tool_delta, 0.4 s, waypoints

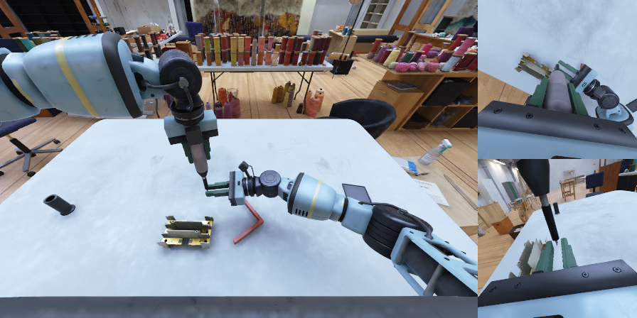R -100 469 314, -98 18 0, 0 0 100, 16. L -109 305 315, -1 100 0, 95 1 32, 36. Base. Head 0 45. Camera 602, 0 71 71, 100 0 0

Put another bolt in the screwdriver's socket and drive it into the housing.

R498499496500500500501 L500500499500500500464 B500500500 E500500
